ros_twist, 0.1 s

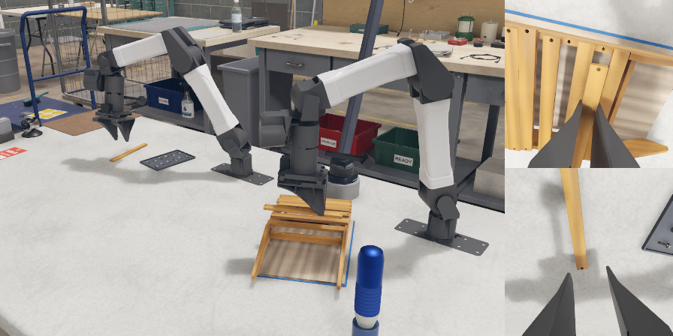R 190 -687 70, 19 5 -98, -33 94 -2, 37. L 270 111 95, 1 -2 -100, 90 44 0, 15. Camera 1151 657 618, -71 -59 -38, -64 77 -2

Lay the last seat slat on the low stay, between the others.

right_twist: {linear: {x: -0.193, y: -0.062, z: -0.009}, angular: {x: 0.01, y: 0.07, z: -0.37}}
right_gripper: {position: 0.043}
left_twist: {linear: {x: 0.000, y: 0.000, z: 0.000}, angular: {x: 0.00, y: 0.00, z: 0.00}}
left_gripper: {position: 0.005}
